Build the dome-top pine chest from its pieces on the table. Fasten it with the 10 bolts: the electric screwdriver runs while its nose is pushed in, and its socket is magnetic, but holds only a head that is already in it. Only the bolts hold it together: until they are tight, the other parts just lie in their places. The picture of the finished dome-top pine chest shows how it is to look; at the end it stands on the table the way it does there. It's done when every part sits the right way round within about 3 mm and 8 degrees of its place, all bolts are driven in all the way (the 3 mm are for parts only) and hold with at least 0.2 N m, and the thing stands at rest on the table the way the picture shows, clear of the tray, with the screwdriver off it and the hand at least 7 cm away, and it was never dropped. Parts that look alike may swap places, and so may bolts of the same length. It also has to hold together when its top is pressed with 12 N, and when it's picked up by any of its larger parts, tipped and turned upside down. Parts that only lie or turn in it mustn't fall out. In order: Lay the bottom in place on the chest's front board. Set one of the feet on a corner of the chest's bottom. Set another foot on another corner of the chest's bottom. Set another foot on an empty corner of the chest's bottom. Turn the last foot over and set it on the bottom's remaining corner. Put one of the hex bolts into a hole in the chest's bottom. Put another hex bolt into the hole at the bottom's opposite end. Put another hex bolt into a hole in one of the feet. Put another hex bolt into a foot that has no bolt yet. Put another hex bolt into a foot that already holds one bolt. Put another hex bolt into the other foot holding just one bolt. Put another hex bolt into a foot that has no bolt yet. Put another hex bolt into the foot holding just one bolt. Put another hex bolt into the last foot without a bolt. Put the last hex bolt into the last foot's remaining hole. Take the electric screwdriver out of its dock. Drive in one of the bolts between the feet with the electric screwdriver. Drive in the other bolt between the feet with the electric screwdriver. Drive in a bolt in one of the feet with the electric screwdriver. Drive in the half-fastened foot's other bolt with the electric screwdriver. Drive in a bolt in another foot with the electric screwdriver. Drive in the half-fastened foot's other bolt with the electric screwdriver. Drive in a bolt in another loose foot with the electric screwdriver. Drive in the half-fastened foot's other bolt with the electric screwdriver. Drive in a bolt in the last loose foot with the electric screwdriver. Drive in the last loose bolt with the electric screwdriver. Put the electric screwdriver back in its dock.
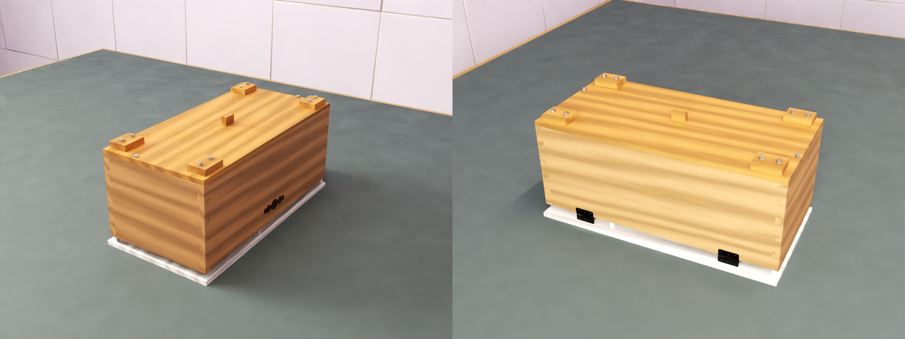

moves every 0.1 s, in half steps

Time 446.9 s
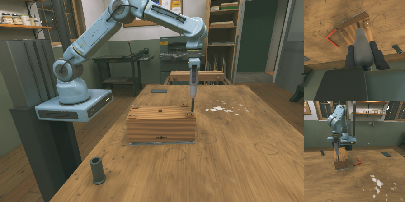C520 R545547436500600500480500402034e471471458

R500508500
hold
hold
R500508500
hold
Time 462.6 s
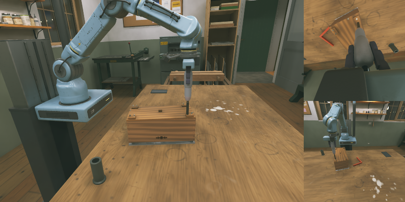C520 R537547428500600499481499402034e465466451

hold
hold
hold
hold
hold
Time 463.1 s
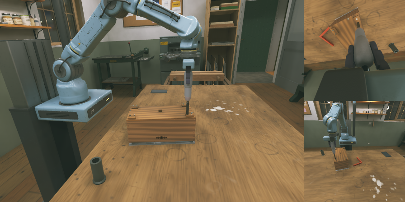C520 R537547428500600499481499402034e465466451

hold
hold
hold
hold
hold
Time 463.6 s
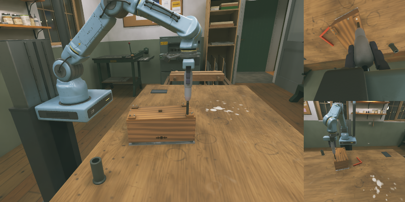C520 R537547428500600499481499402034e465466451

hold
R500500500
R501484503
R510468501
R526452499
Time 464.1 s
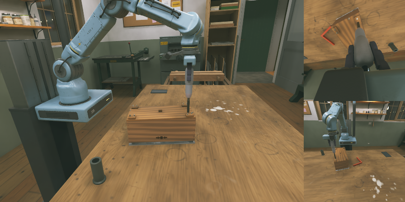C520 R539542428500600500480500402034e465466451

R531458496
R527482497
R515496499
R506498500
hold
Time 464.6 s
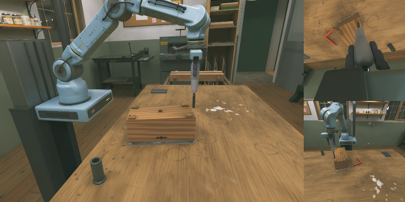C520 R544538427500600500481500402034e468469451

hold
hold
R500498500
hold
hold
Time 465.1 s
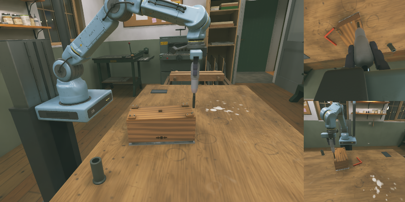C520 R544538427500600500480500402034e468469451

hold
hold
hold
hold
hold
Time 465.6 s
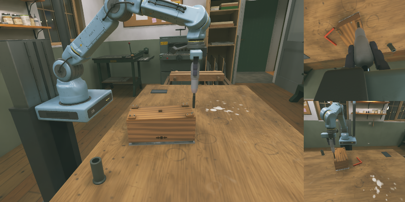C520 R544538427500600500480500402034e468469451

hold
R498500499
R493510502
R487520502
R491524501
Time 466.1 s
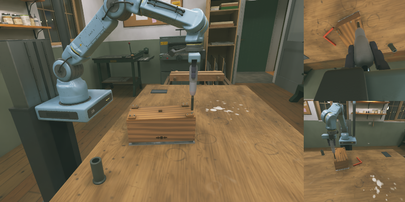C520 R543541428500600500481500402034e467469451

R496522501
R500520500
R500516500
R500516500
hold
